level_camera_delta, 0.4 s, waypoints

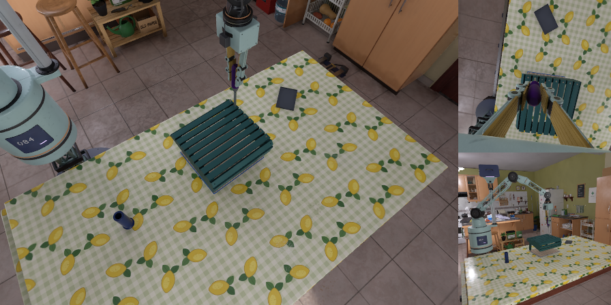R 27 707 739, 0 100 0, 62 0 -78, 30. Base. Camera 1050, 0 87 50, 100 0 0

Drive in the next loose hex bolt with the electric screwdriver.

R496487497500500500470
